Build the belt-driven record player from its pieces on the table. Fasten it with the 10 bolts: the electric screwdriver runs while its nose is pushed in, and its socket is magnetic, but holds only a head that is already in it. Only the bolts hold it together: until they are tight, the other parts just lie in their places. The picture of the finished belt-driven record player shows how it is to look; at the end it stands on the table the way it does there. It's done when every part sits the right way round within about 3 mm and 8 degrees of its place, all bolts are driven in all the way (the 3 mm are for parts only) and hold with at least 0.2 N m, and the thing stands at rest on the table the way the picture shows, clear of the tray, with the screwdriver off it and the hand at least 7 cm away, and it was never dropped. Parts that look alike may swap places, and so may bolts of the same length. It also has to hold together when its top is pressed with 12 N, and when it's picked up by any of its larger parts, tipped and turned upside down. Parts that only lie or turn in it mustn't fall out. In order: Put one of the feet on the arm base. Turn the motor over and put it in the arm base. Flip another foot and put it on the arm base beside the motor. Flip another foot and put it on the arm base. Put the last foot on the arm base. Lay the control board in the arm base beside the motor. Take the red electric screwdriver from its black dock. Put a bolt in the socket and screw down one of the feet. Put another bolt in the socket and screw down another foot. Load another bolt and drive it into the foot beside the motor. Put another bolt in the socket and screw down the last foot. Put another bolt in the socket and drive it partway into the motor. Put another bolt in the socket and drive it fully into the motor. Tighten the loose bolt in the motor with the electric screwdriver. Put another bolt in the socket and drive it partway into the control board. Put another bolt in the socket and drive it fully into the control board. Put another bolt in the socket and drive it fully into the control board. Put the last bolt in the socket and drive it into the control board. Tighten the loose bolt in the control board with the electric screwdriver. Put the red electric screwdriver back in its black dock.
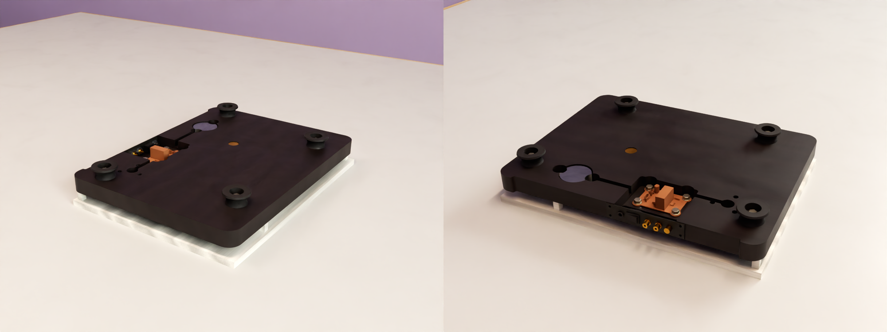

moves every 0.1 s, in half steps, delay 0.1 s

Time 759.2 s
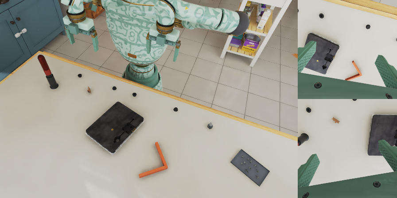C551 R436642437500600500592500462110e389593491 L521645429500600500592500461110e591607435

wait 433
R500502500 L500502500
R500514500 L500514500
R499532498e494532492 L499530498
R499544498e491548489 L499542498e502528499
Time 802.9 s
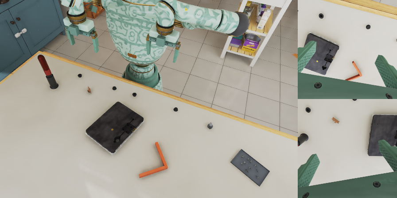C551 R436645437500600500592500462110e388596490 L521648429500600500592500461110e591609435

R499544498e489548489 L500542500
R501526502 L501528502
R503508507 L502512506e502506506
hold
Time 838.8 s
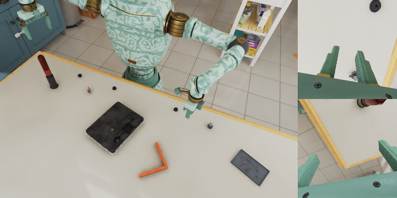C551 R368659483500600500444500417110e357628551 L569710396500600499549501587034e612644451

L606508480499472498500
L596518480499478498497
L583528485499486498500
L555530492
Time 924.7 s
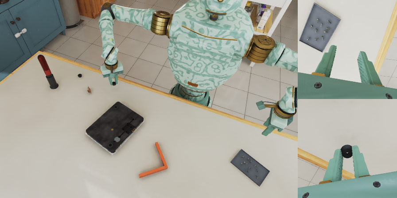C551 R460714454500600500408500462019e452647525 L633687364500600500546500589040e697642397

R500470500
R500486500
R501496502
R501498502
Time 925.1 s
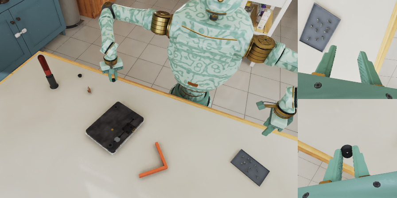C551 R460710454500600500408500462019e453647526 L633687364500600500546500589040e697642397

hold
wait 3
B500499500
B500492500
B500481500
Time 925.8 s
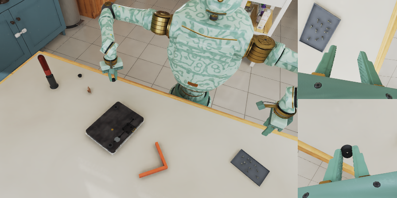C551 R458710455500600501408500462019e451647526 L631687365499600500546500589040e695642398

B500470500
B501460500
B501453500
B500448500
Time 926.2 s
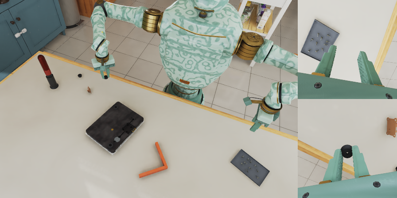C551 R441710462500600501408500462019e436647532 L614687372500600500546500589040e680642404

B500446500
B500448500
B501452500
B501458499
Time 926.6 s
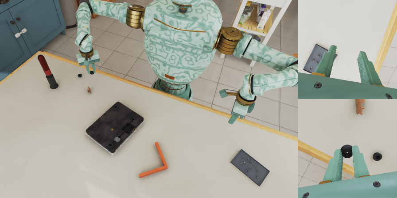C551 R420710470500600500408500462019e416647541 L594687380500600500546500589040e660642412

B500467499
B500478500
B500490500
hold
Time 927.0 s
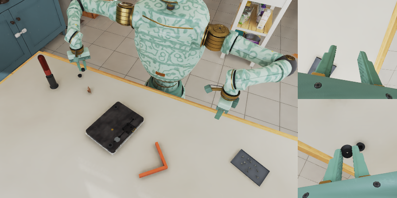C551 R413710473500600500407500462019e406647545 L586687383500600500546500589040e650642416

hold
hold
hold
hold
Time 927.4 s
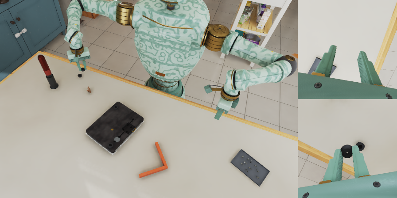C551 R413710473500600500407500462019e406647545 L586687383500600500546500589040e650642416

hold
hold
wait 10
R500498500
R503488497 L490502502
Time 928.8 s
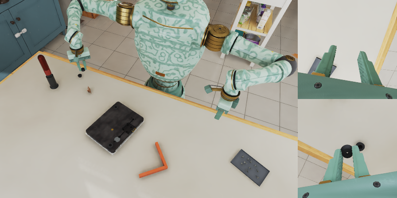C551 R413710473500600500407500462019e406647545 L586687383500600500546500589040e650642416

R510474492498498496500 L476504504502496504500
R531464476495494487500 L454506508507486512500
R554460458489488479500 L434506514511474521500
R573470442484482467500 L422506515519462531500
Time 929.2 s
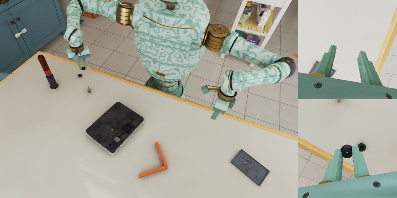C551 R420703468508600496410506458019e405646542 L577688385491600504537499593040e647644412

R586482430478476457500 L416506517528452541497
R590488426472476453500 L414506516533448543507
R590488426470476454500 L414506516538448540500
R590488426466478455500 L414506518543450541500
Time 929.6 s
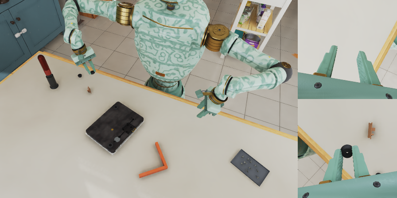C551 R436700454537592485421522442019e401643532 L561690388464592516508485599037e645649410

R590490426465480456500 L416502517547452539500
R589490428463480457500e488492440 L419500518552456537500
R586488425462482455500 L420498516554460536500
R583486424460484456500 L420498516557464533500
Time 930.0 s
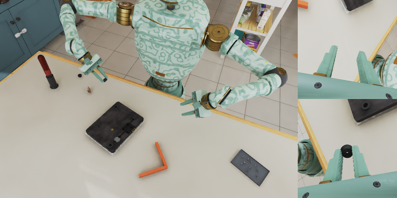C551 R458698436569566472443527422019e399641518 L541691392431566530483445582037e643656409

R583486424459486459497 L420500516561468531500e477546492
R582486425457490459500 L422500515562472530500
R582486427455492460500 L423500512566476529500
R582486427455496460500 L421498513568482528500
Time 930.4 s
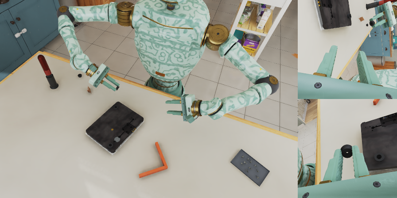C551 R476695420588533465458516411019e399651501 L524691395414533538485411543037e636668407

R582486425456498462500 L421496513565486527500
R578486431465500469500 L427498511552490522500
R570488439476500478500e541570437 L433500510539494516500
R551494457484502487500 L452502509522496511500
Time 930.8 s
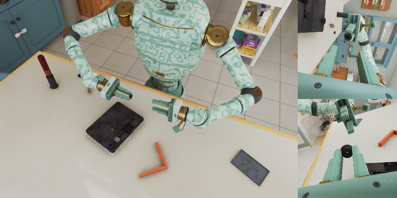C551 R492692405593503463463502407019e407669486 L508690398408503539498400504037e624683407

R531498474 L472504505508498503500
R515498489 L486500504
R507500497 L493500503
hold
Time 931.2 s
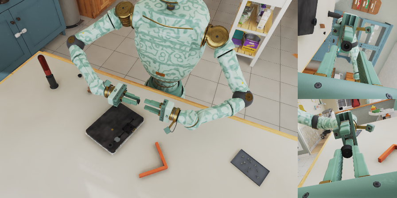C551 R497691402592500462462500408019e410673482 L504691399408501538499400500037e620686407

R500500500
hold
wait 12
L497500503
L492500506
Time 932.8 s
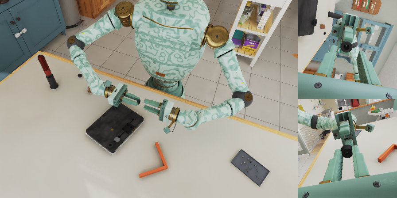C551 R497692401592500461461500408019e410673482 L503691399408501538499400501037e620686407

L482500509
L472500511
L472500511
L478500509
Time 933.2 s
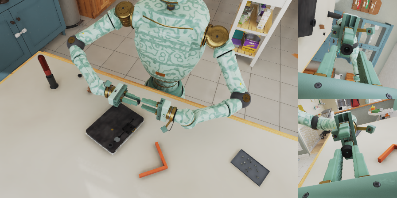C551 R497692401592500461461500408019e410673482 L498691401408501538499400501037e616687406

L488500507
L493500505
hold
hold
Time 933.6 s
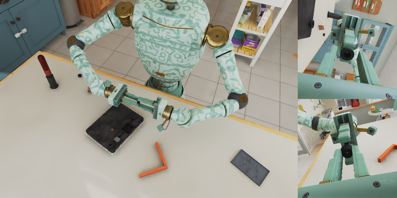C551 R497692401592500461461500408019e410673482 L496692402408501538499400501037e615688405

L500498500500500500497
hold
L501500502500500500497
hold
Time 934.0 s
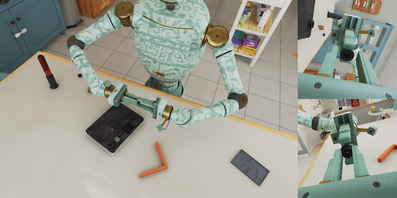C551 R497692401592500461461500408019e410673482 L496692401408501538499400501031e615688405

L501498502500500500497
L500498500
L500500500500500500497
hold
